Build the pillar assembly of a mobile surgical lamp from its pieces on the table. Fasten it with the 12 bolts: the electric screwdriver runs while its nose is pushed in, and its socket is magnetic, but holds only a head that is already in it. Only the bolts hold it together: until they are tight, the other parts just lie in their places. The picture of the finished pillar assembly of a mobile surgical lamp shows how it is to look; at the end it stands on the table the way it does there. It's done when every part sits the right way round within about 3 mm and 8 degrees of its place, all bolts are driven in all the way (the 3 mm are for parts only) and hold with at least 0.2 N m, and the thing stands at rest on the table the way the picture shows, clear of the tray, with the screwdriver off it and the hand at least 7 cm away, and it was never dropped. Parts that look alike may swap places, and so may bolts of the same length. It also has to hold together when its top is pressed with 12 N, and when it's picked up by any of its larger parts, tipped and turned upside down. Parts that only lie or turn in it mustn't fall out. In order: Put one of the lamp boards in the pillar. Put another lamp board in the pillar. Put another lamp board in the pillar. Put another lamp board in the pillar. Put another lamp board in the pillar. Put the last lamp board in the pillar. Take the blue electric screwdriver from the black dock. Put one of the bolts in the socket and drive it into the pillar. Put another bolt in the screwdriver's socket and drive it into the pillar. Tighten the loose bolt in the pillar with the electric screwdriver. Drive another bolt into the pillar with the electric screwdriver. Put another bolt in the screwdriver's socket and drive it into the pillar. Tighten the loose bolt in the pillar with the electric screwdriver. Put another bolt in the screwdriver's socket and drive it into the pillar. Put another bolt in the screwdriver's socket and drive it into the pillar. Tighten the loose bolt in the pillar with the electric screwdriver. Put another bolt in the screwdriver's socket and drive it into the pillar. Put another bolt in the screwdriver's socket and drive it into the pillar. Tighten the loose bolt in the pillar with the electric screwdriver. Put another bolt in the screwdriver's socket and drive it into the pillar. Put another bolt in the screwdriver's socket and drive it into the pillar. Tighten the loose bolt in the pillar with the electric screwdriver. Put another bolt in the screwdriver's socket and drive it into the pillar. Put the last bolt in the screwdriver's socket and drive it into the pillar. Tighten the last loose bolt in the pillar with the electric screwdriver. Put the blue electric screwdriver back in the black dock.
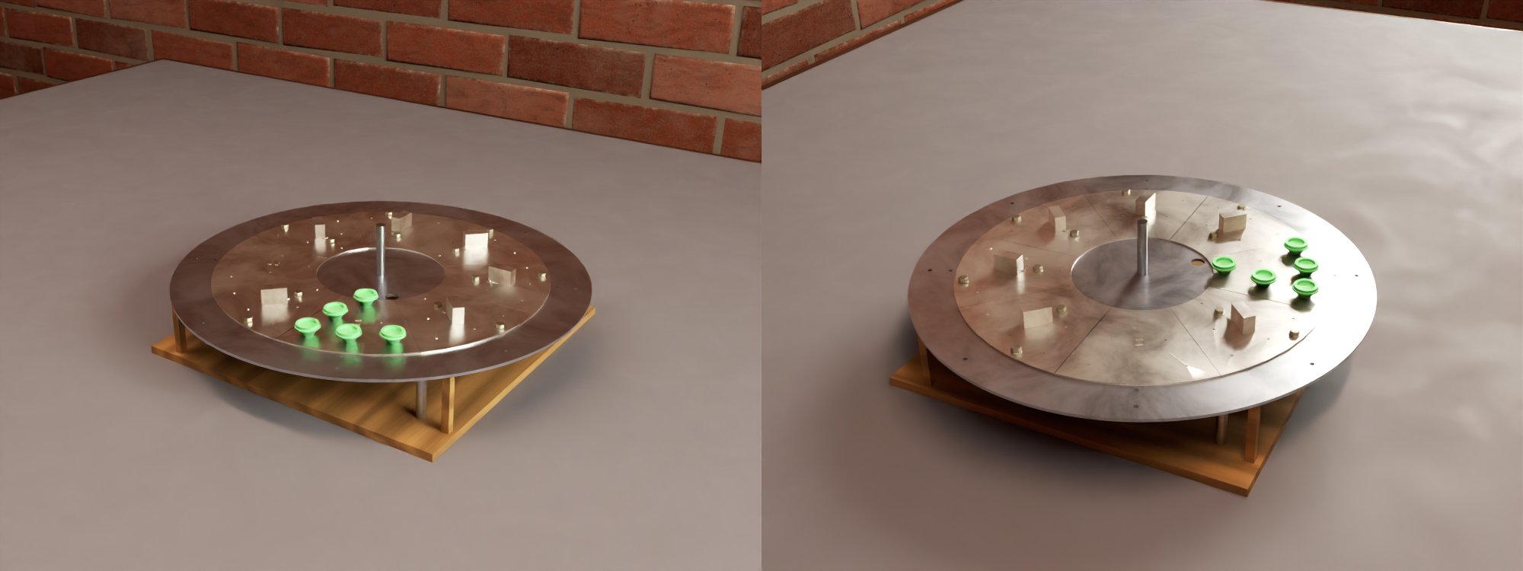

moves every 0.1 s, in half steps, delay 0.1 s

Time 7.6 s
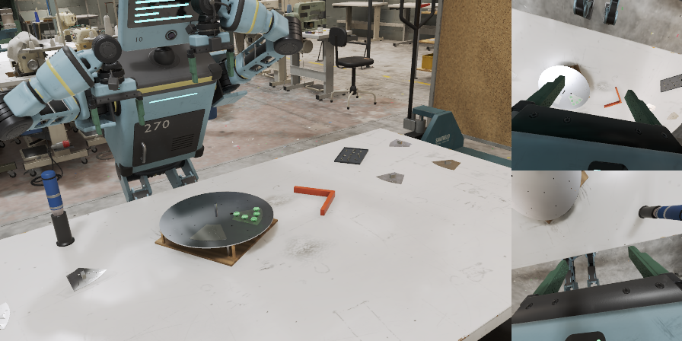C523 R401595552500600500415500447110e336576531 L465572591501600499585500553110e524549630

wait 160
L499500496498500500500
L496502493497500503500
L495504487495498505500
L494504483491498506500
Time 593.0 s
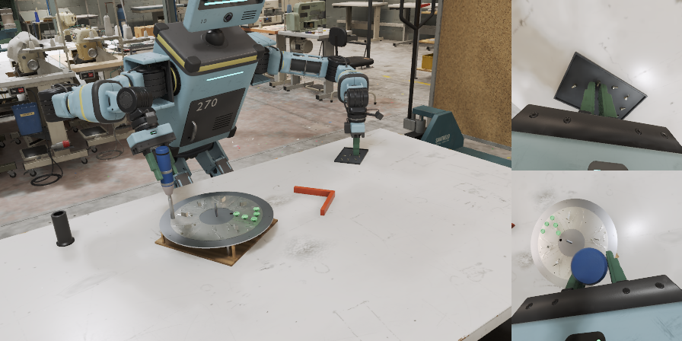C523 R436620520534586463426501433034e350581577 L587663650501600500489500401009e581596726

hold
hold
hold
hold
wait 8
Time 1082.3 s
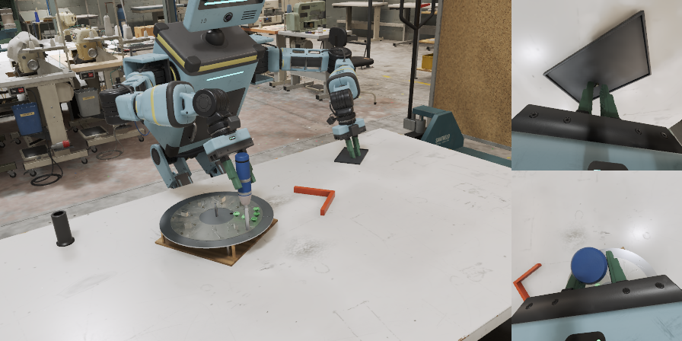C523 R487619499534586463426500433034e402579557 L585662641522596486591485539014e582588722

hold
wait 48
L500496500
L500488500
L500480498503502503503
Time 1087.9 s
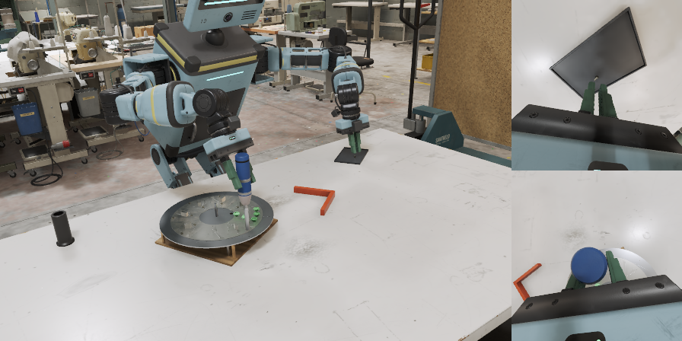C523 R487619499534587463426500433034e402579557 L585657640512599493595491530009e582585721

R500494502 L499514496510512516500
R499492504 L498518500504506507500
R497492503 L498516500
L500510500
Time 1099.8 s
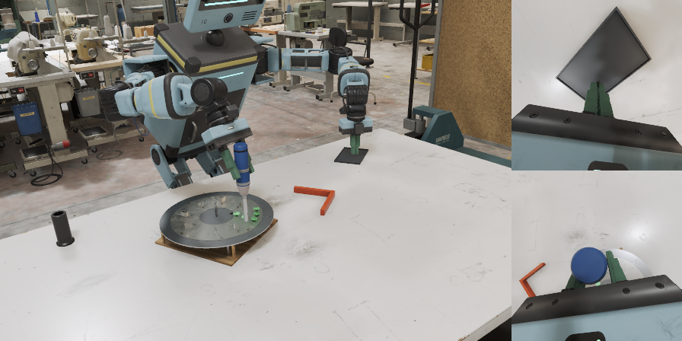C523 R487611499534587463426500433034e402577557 L583657640498600498599502516002e582586716

R522436544 L447472465482442531500
R535454568 L442480460484436538500
R542472581e513478503 L442480458487434542500
R542478587 L442480458489436545500e500512510
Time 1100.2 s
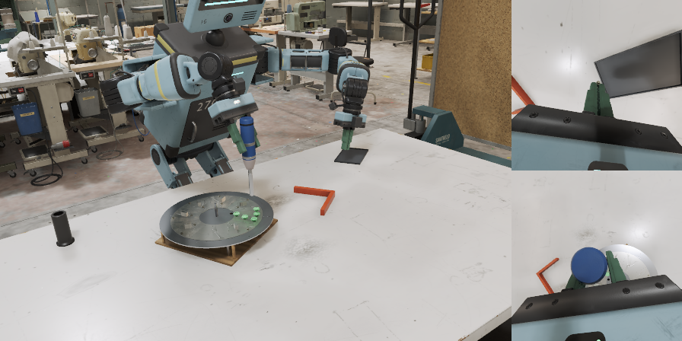C523 R493599511534586463426500433034e404572557 L571651632479596481580528553002e582587718

R540478589 L442478460492438549500
R540478589 L442474461497440552500
R542476589 L443470463500442555500
R542476587 L447468463503446559500
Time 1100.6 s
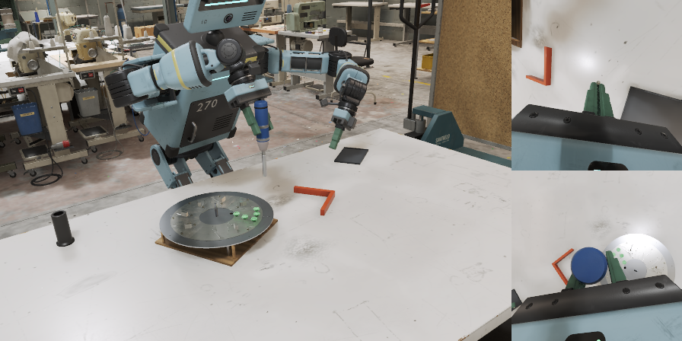C523 R502595530533586462425500433034e408568558 L558645623458583463532552579002e582590720

R542478587 L449464464505450562500
R542476587 L449460464510452563500e496514501
R542476587 L452458468512456565500
R540476588 L454456469513462567500
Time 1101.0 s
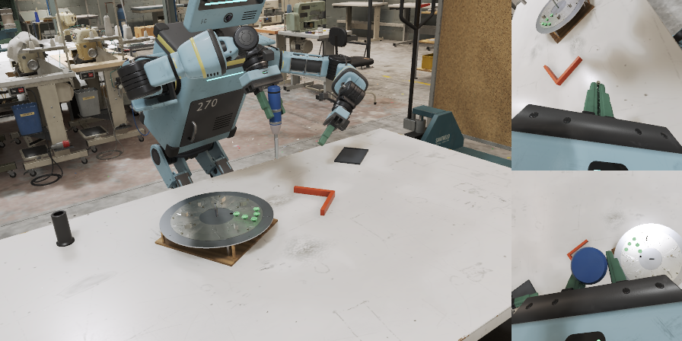C523 R511590549533586463425500433034e417563559 L547637615441561447475548584002e581594721

R540480588 L457460473515466568500
R542478587 L461458474517472568500
R542480587 L467462479515478560500
R544480587 L477472487512486545500
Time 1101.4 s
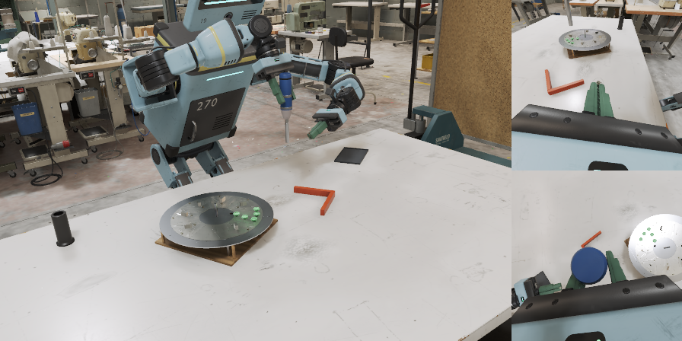C523 R520586568533587463426500433034e429558564 L538628609430535438439515578002e580600720

R544478587 L486482493508492527500
R540482581
R534486572
R530492561 L500500500500500500500
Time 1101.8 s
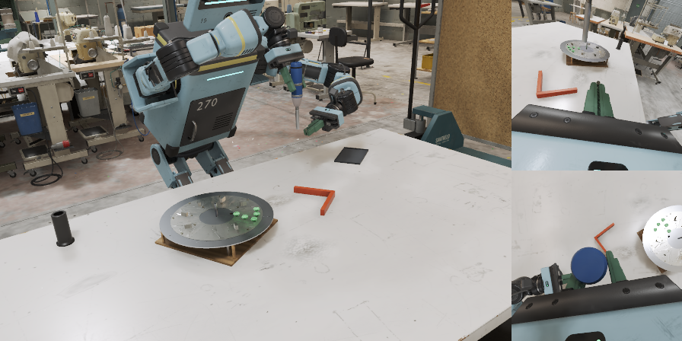C523 R529582586533587463425500433034e443553571 L536625608428526436433501575002e579603720

R527500556
R523510550e532492526
R520516547
R517516541
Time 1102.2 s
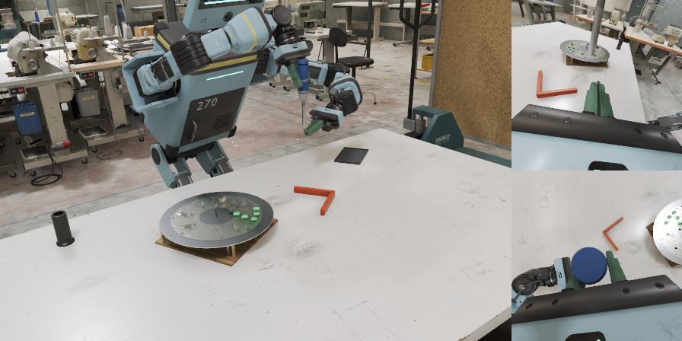C523 R535583598533587463425500433034e452551578 L536625608428526436433500575002e579603720

R516516533
R511510522
R505504515
R501500506
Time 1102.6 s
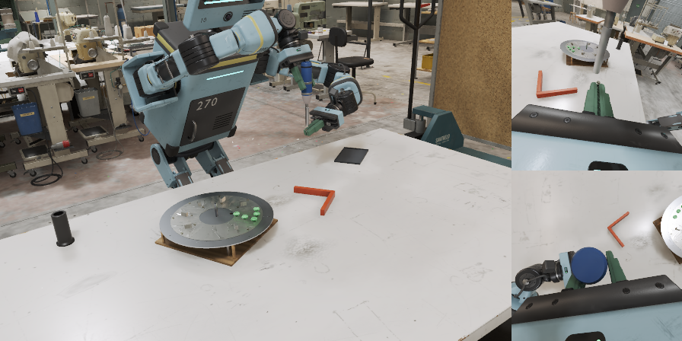C523 R538586605533587463426500433034e457552581 L536625608428526436433500575002e579603720

hold
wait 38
R498500502
R497506505
R497510505
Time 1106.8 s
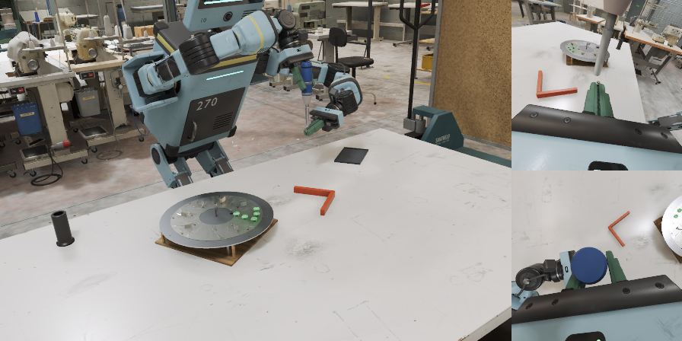C523 R538587605533587463426500433034e457552582 L536625608428526436433500575002e579603720

R497512505
R499510504
R498508502
R498504500
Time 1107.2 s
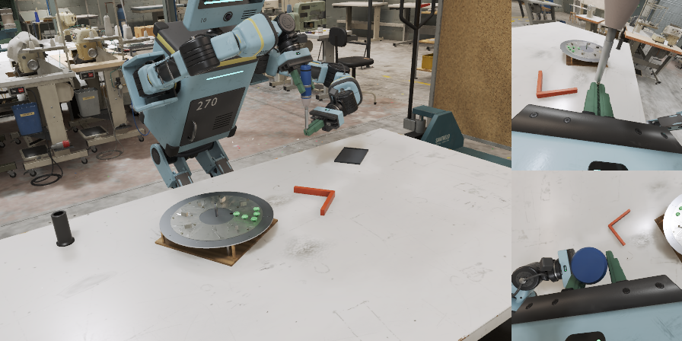C523 R537589606533587463426500433034e457553581 L536625608428526436433500575002e579603720

hold
L500498500
hold
hold
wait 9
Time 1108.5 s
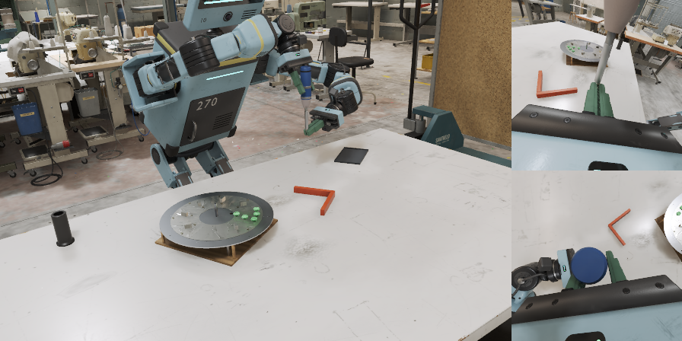C523 R537590606534587463426500433034e457553581 L536625608428527436433500575002e579603720

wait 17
R498500502
R497502505
R497502503
R498500498
hold
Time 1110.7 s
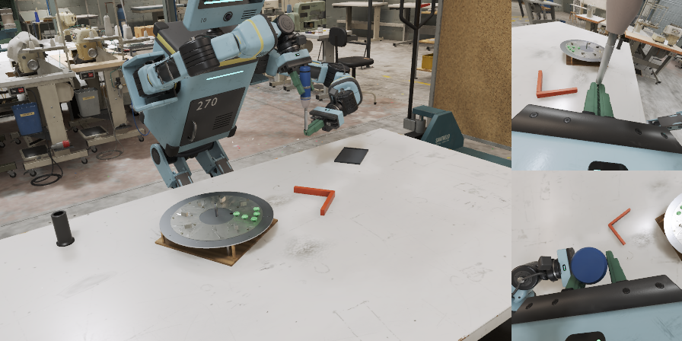C523 R537590606534586463426500433034e457553581 L536625608428527436433500575002e579603720

R502500498
R504500499
R504500501
R503500503
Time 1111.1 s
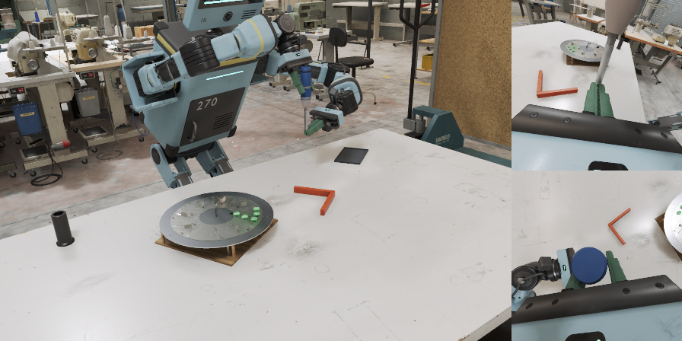C523 R537590606533587463426500433034e457554581 L536625607428527436433500575002e579603720

R501500504
R499500504
R497500503
R498500500
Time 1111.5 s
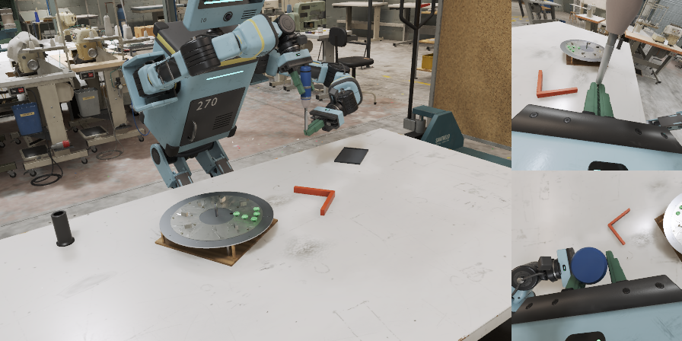C523 R537590607533586462426499433034e458553582 L536625608428527436433500575002e579603720

R498500498
R500500500
R502500502
hold
